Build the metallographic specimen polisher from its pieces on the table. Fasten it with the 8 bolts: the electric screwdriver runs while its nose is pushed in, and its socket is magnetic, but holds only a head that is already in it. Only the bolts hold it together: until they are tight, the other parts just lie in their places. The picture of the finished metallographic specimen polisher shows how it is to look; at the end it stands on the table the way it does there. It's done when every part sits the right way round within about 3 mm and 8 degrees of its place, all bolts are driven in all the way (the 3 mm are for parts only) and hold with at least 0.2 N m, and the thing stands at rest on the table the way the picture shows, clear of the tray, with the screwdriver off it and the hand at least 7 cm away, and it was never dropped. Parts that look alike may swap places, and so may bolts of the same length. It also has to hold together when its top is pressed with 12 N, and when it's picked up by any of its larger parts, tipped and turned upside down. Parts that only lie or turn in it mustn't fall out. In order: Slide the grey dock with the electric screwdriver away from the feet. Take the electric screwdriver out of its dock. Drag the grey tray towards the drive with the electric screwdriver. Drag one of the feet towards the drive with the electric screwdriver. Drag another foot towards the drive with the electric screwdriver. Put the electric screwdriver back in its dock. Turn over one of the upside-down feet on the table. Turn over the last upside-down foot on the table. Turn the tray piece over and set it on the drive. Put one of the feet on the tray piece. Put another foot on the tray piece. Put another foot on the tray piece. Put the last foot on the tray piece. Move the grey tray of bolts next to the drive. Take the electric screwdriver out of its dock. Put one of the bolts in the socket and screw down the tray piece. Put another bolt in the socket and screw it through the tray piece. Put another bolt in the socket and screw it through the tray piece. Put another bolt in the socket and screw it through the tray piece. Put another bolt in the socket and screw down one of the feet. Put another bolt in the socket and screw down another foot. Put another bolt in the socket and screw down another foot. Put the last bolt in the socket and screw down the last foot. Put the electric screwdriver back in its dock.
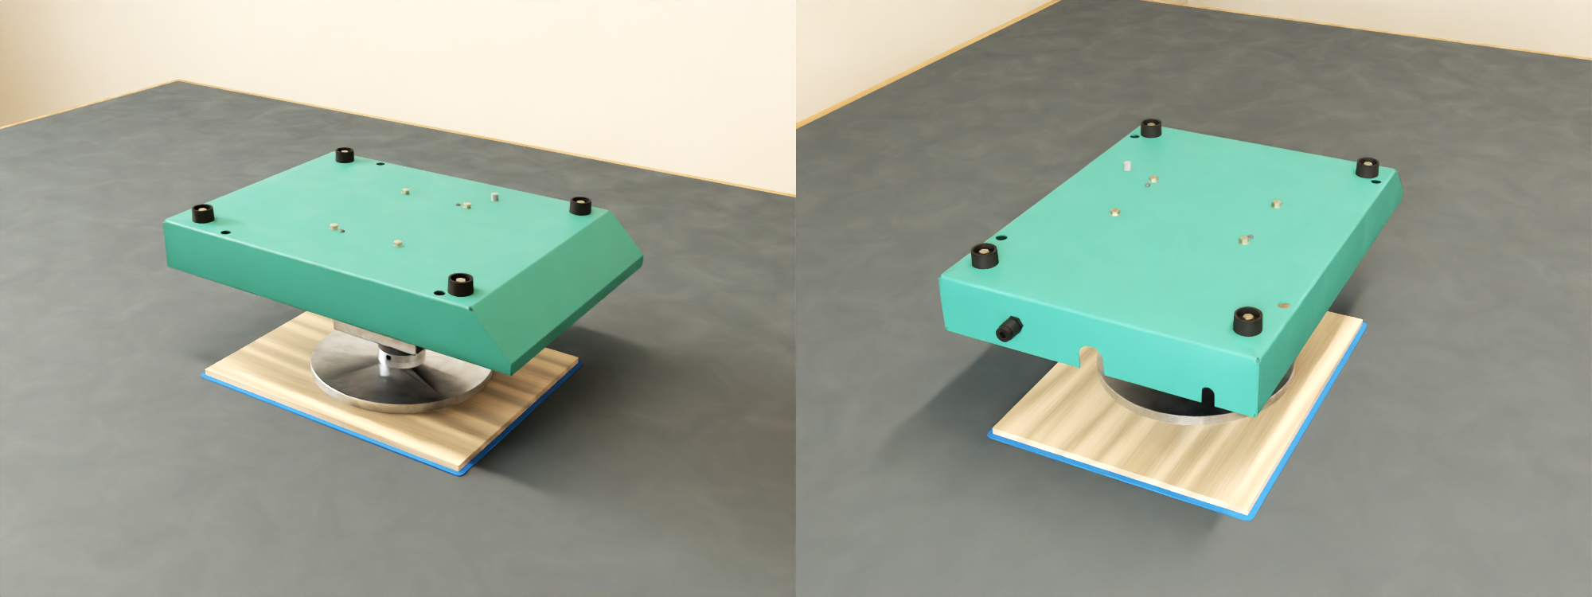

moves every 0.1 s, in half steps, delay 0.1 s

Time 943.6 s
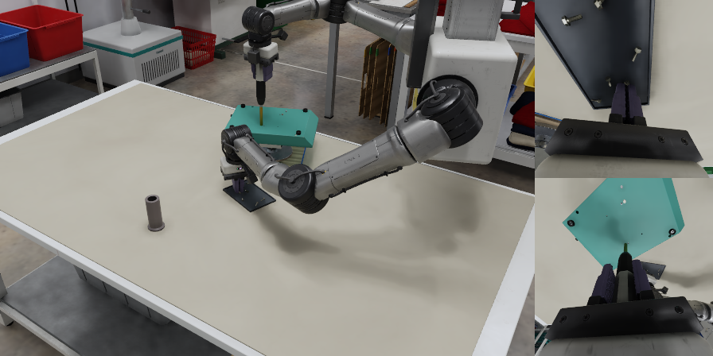C532 R499653640506599510583500444028e560609686 L478725590498600506404500472002e523677518

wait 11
L502496499
L502482499
L502464499500504500500
L503452497500510500500
L505454496499522498500
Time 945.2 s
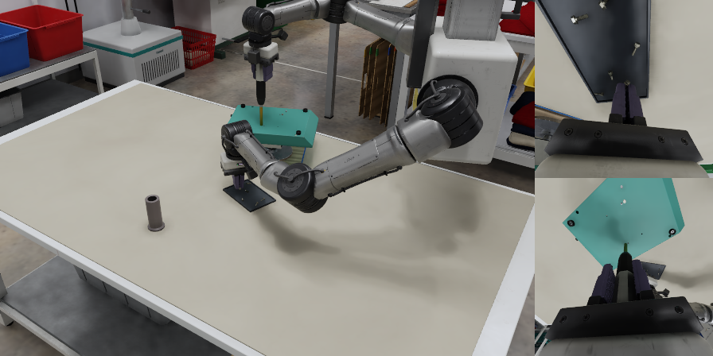C532 R499653640506599510583500444028e560609686 L478720590499600506404500474002e522676517

L508470497499534498500
L512484498498548501500
L516488497497566503500
L519484493496578508500
L520484491494586513500
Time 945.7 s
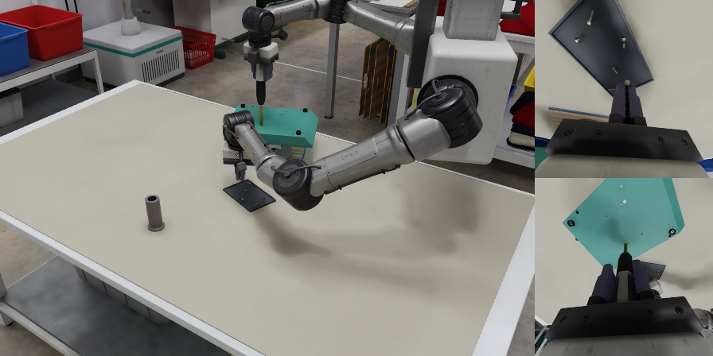C532 R499653640506599510583500444028e560609686 L481713589500600505401499517002e519673515

L519486489490590520500
L519488487489588529500
R502512499 L518490485488584538500
R504504499 L516492484487582547500
R503496497 L512492485485576554500
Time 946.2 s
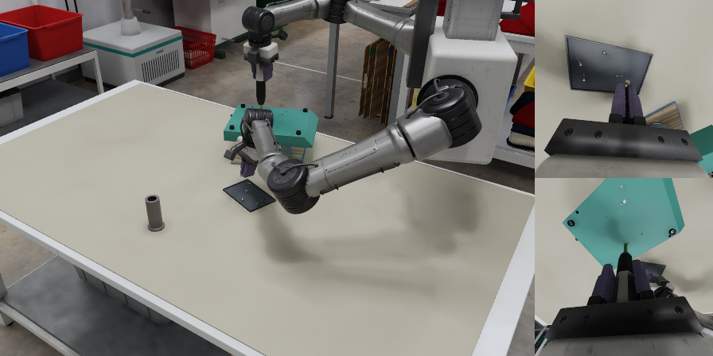C532 R499653640506599510583500444028e560609686 L486709586476597503446484582002e516668506

R501490497 L506492487486568562500
R501480497 L502492489488562570500
R501460496 L500492489491556573500
R497450484 L497490492495550578500
R489466455 L494492494500544578500
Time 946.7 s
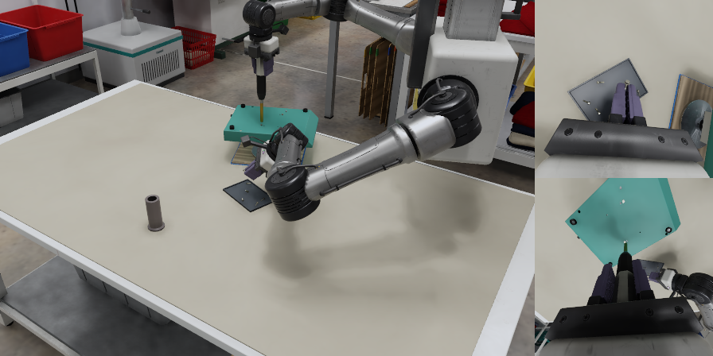C532 R499647639506599510583500444028e560607686 L487707583429568521513483598002e514664494

R483486426e459482455 L494492496504538573500
R480502407 L494494494507530563500
R480508401501500502500 L494494496507522551500
R481510403 L496496499504514535500e503508490
R480508405e453498432 L498498501503510522500
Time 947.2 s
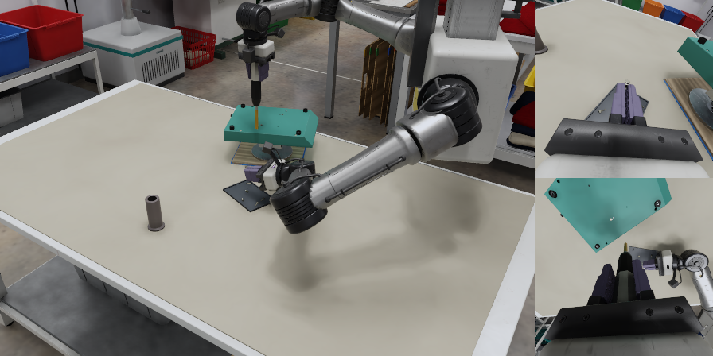C532 R495646618506599510583501444028e550604674 L486706582413520545546498589002e517666485

R479510408
R476512407
R477514404 L500500500500500500500
R479512410498500501500e467504423
R486518429
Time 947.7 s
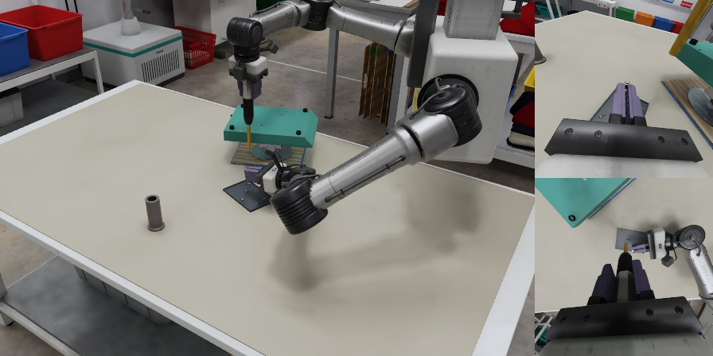C532 R489649593506599510583501444028e538605655 L485705582413514548549500587002e517667485

R492524454
R498524482
R501520496
R501510502
hold
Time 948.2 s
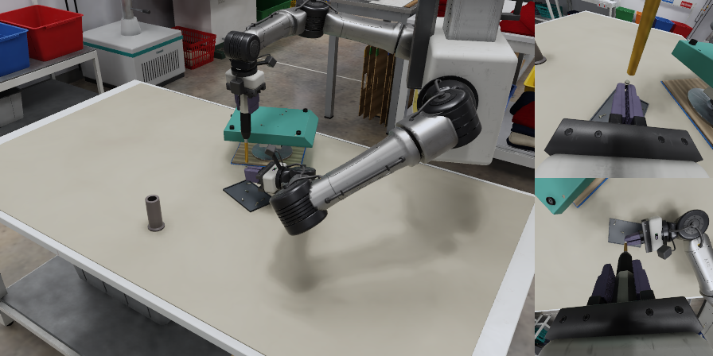C532 R488655585506599510583501444028e534608646 L485705582413514548549500587002e517667485

hold
hold
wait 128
R499506498
R497514497
R497514497499500498500
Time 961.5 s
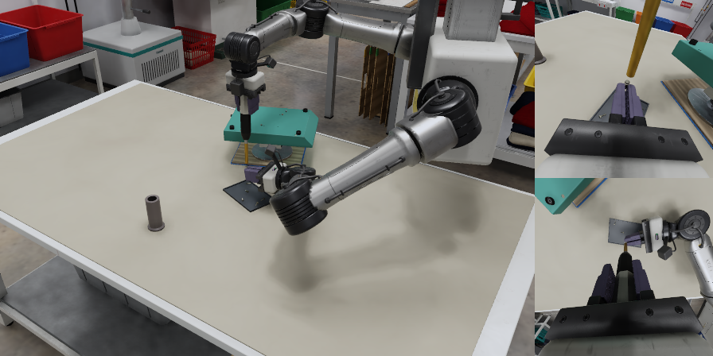C532 R488656585506599510583501444028e534608646 L485705582413514548549500587002e517667485

R497508499
R498506501
R499504503
R501504502
R501506502
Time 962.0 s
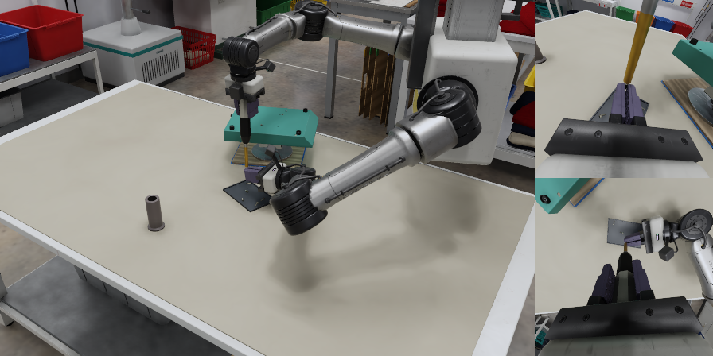C532 R487658585506599509583500444028e534610645 L485706582413514548549500587002e517667485

R501508502 L498496501501500504500
R501508502 L498496501503500508500
R500508500 L498496501505500509500
R500508500 L499494503505500509500
R502508499 L497494503505500509500
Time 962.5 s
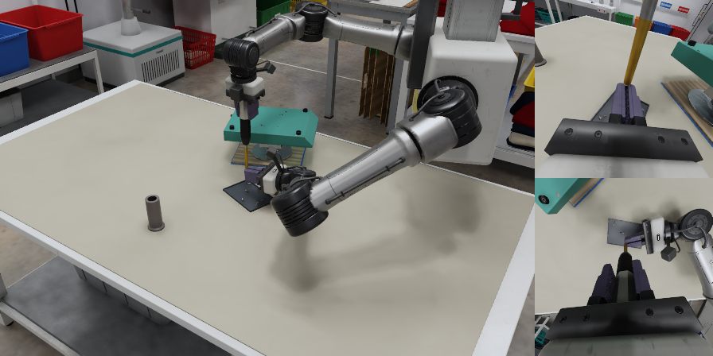C532 R488659585506599509583500444028e534611646 L485706582413510548549500587002e518668485

R502510499 L497496503505500507500
R502508499
R500506500
hold
R499506498 L498496501501500502500
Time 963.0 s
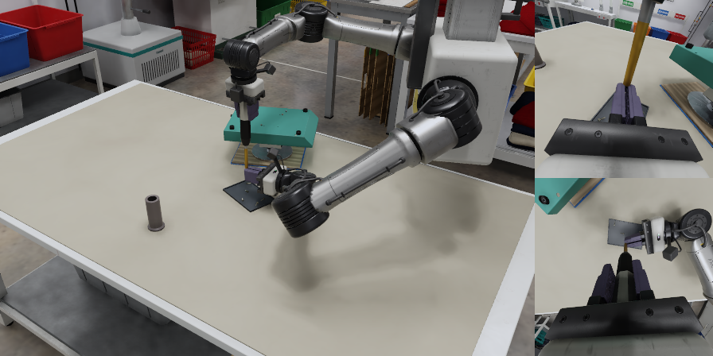C532 R487660585506599509583500444028e534611646 L485706582413506549549500587003e518669486

R503506497
hold
R503506501
L500496500501500502496
R501504502 L498496501
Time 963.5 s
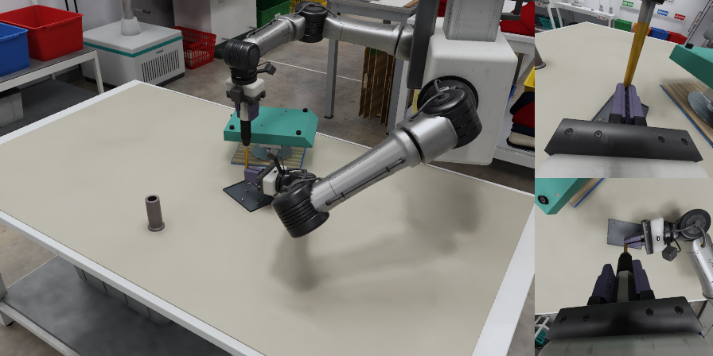C532 R488660585506599509583500444028e534611646 L485706582413506549549500587003e518669486

R499500498 L497496499501500502503
R497498499
R497498499
R500498500 L500500500500500500500
hold
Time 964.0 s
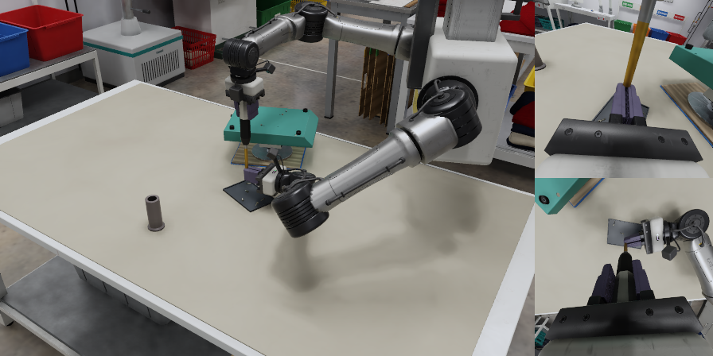C532 R487659585507599509583500444028e534611646 L485705582413505549549500587002e518669486

R500500500
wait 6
L500498500
R500500500
R500502500501500502500
L501498502
hold
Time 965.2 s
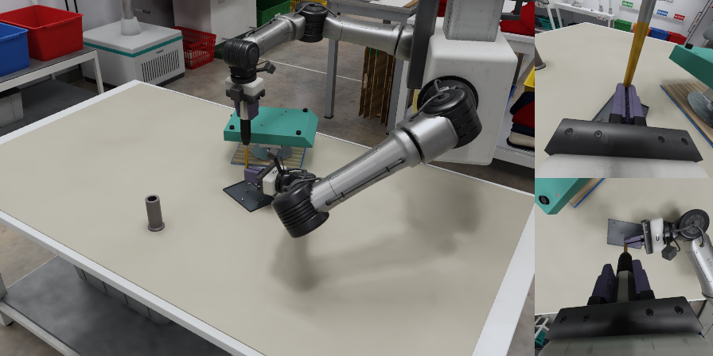C532 R488659585506599509583500444028e534611646 L485705582413505549549500587002e518669486

hold
L500496500
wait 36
L500498500500498500509
hold
hold
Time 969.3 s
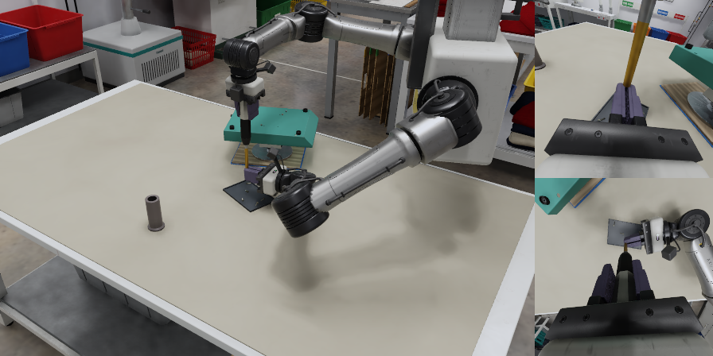C532 R488659585506599510583500444028e534611646 L485705582413506548548500587002e518669486

hold
hold
hold
L500498500501500502500
hold
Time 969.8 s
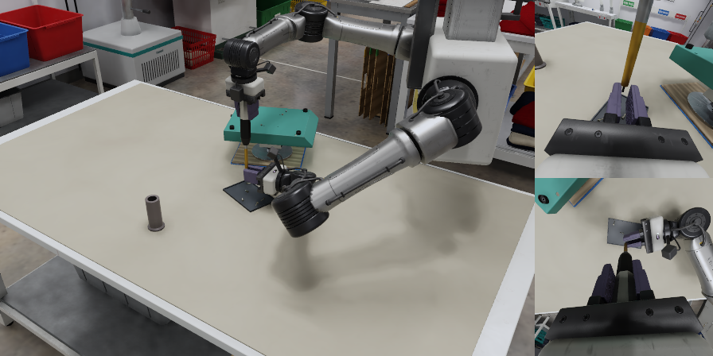C532 R488659585506599509583500444028e534611646 L485705583413506548548500588011e518669486

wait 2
R500500500
R500490500
R500480500
R500472500
R500472500
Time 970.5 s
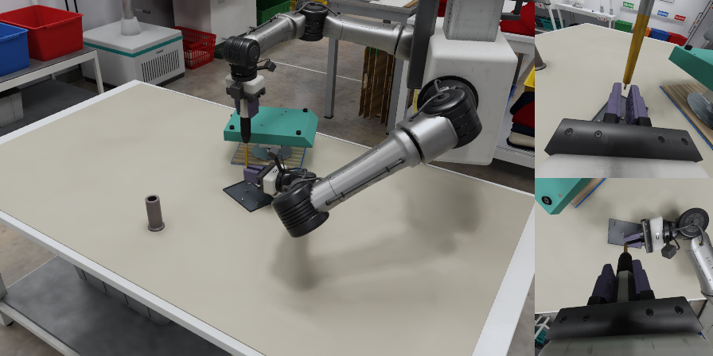C532 R488657585506599510583501444028e534610646 L485705583412505548548500588011e518669486

R500482500
hold
hold
hold
R498498501
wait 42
R500496500
R502486506
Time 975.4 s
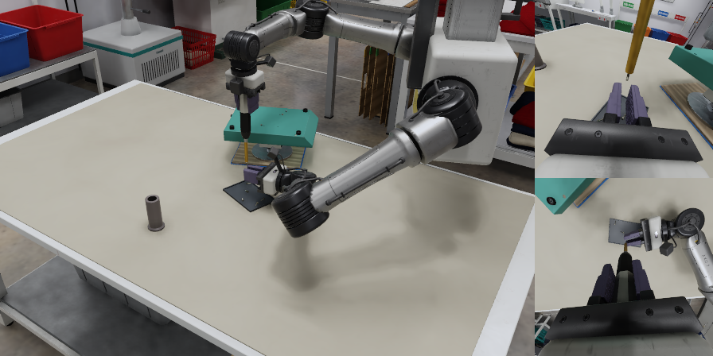C532 R488654585506599510583501444028e534609646 L485705583412505548548500588011e518669486

R505474515
R511456530 L498500501
R519444542
R528452562e530472557
R538470578 L500500500
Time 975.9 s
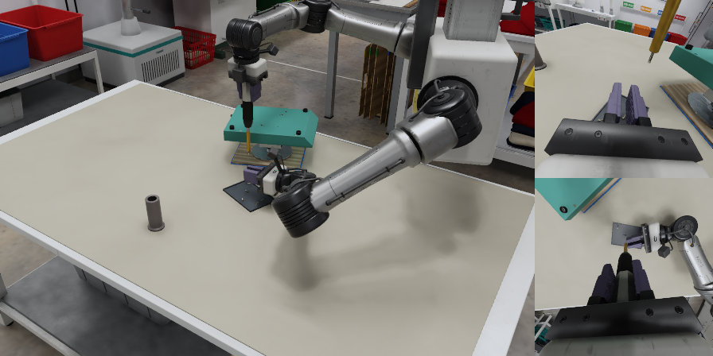C532 R490646590506599509583501444028e537605651 L485705582413505548548500588011e518669486

R538488586
R538496586 L501500502499500498500
R537502587e550502576 L500500500499496490500
R537500589 L501500502499492479500
R537496587499500498500 L503502503498484465500
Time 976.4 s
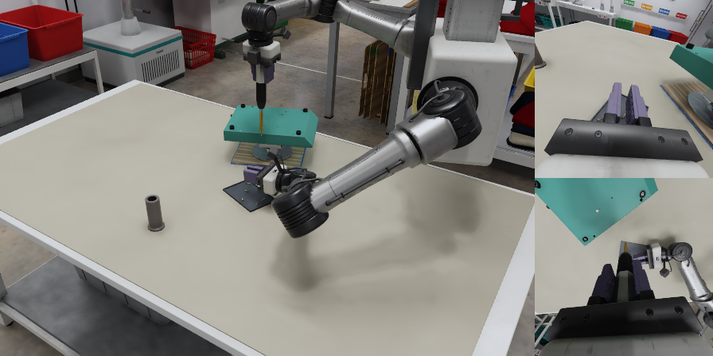C532 R500643612506599510583501444028e548603671 L485705582412508547547499588011e518669486

R537498582 L506506504497478448500
R534504573 L508504506498468433500e490488527
R530510562 L511504507500462422500
R523510547 L511504509505456418500
R516508533 L509506507509450416500
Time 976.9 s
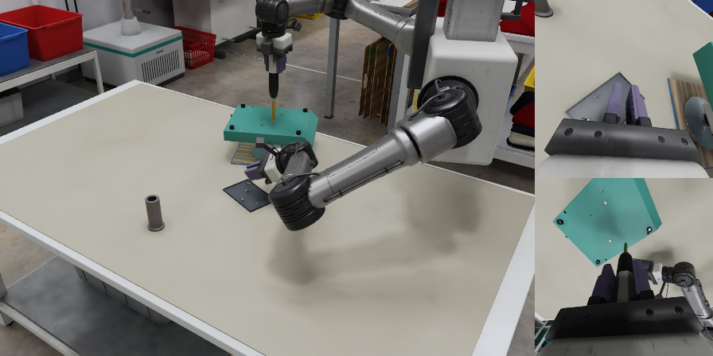C532 R509644633506599509583500444028e562606687 L487706584419552527521482596011e516667491

R508502516 L508506510513442421500
L503506514517436426500
L499508515518430435500
L496508514518424443500
L494510515517418452500
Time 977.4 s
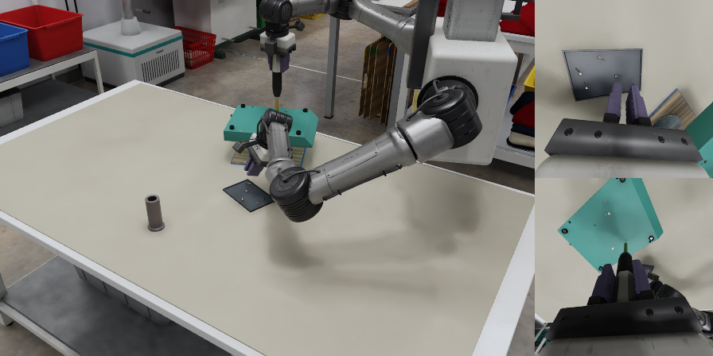C532 R511645637506599509583500444028e565607691 L488708587463593505453477585011e517671504

L493512515515414459500
L490514514512410468500
L489514512510408475500
L487514506507406483500
L484512501505408490500
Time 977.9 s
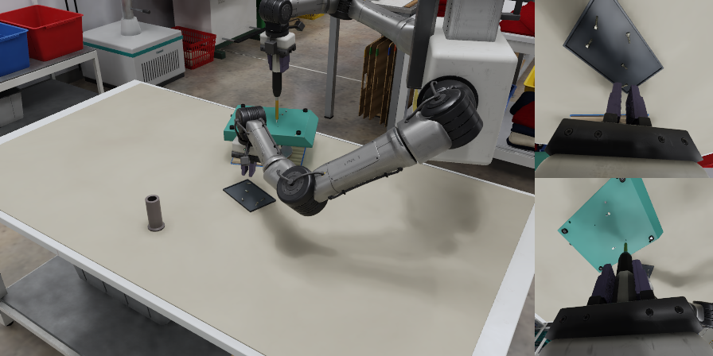C532 R511645637506599509583500444028e565607691 L486711591496600503402495521011e522677516

L485510499505416496500
L487512498504430499500e510512505
L491520499502448499500
L493526498501464502500
L497530499501482502500
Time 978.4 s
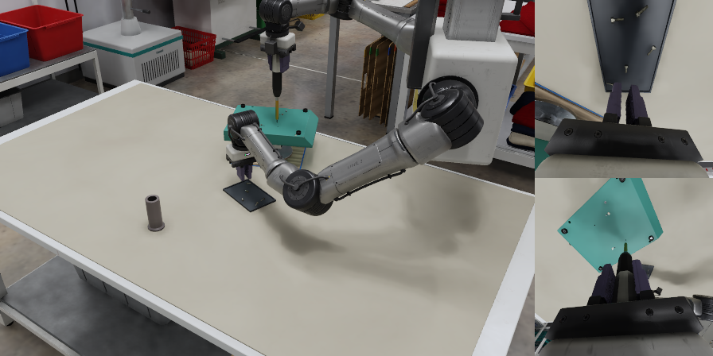C532 R511645637506599509583500444028e565607691 L483714591498600505411501454011e526681519

L499528498
L499518498
hold
hold
hold
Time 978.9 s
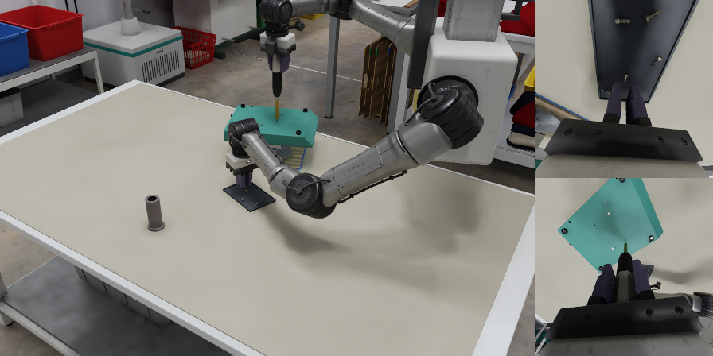C532 R511645637506599509583500444028e565607691 L482720590497600505415500447011e528684519

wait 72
R500500500
R503506501 L500508500500498500500
R506512504 L501516502500496500500
R506514504e506500504 L503520501
R505512502 L500516500500498500500
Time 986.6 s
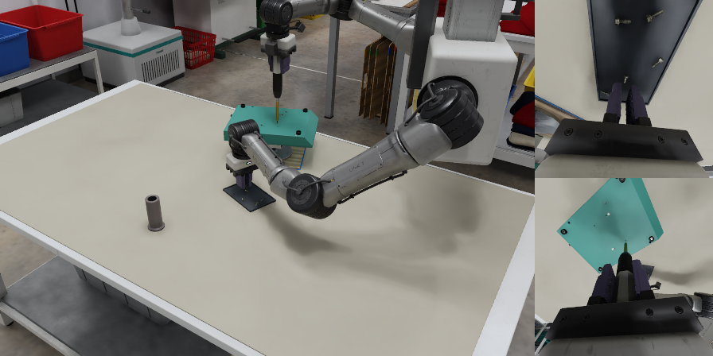C532 R512647637506599509583500444028e566608691 L483721590497600505416500446011e528684519

R502508499 L498512501
R500504500 L499510503
R498504501
R500504500 L500502500500500500494
R500504500
